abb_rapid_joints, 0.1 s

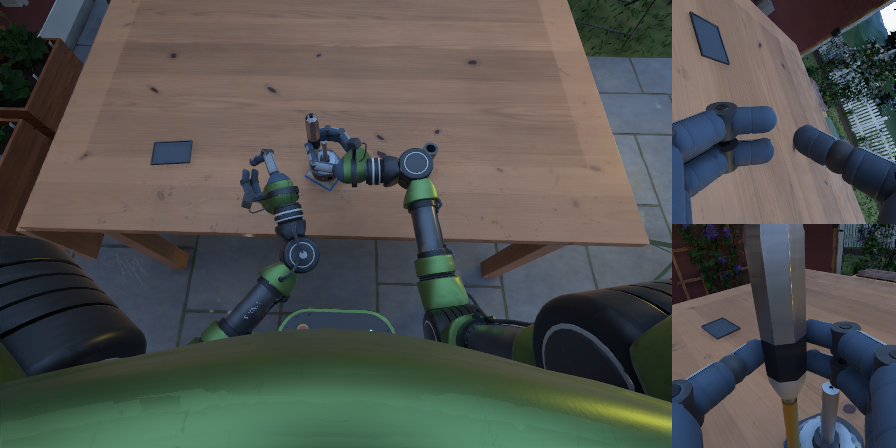R joints -10 0 98 84 -82 11, 536 64 194, 62 78 -10, 79 -62 1, 22, tips 0 -20 144, 12 20 146, -12 20 145. L joints -37 -23 114 -113 -56 -119, 461 206 203, 72 66 -20, 54 -36 76, 11, tips 0 15 130, 12 -13 130, -12 -13 130. Torso joints 606. Base. Camera 87 2 825, 36 1 -93, 3 -100 0
T_ROB_R: MoveAbsJ [-10.2,-0.4,97.5,84.1,-82.3,11.0], vmax, fine, tool0;
T_ROB_R: g_MoveTo 22.1;
T_ROB_R: Set_thumb [0.0,-19.6,143.6];
T_ROB_R: Set_index [11.5,19.7,145.7];
T_ROB_R: Set_middle [-11.5,19.6,145.3];
T_ROB_L: MoveAbsJ [-37.4,-23.3,114.1,-113.2,-56.4,-118.6], vmax, fine, tool0;
T_ROB_L: g_MoveTo 10.5;
T_ROB_L: Set_thumb [0.0,14.5,129.6];
T_ROB_L: Set_index [11.5,-13.1,130.3];
T_ROB_L: Set_middle [-11.5,-13.1,130.2];
Set_torso [605.6];
Set_base [0.0,0.0,0.0];

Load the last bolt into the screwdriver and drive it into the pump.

T_ROB_R: MoveAbsJ [-10.1,-0.4,97.2,84.0,-82.3,11.0], vmax, fine, tool0;
T_ROB_R: g_MoveTo 7.4;
T_ROB_R: Set_thumb [0.0,3.6,133.5];
T_ROB_R: Set_index [11.5,-1.2,136.8];
T_ROB_R: Set_middle [-11.5,-0.4,137.3];
T_ROB_L: MoveAbsJ [-37.4,-23.3,114.1,-113.1,-56.3,-118.7], vmax, fine, tool0;
T_ROB_L: g_MoveTo 10.7;
T_ROB_L: Set_thumb [0.0,14.5,129.5];
T_ROB_L: Set_index [11.5,-13.0,130.4];
T_ROB_L: Set_middle [-11.5,-13.2,130.1];
Set_base [-0.2,0.0,0.0];
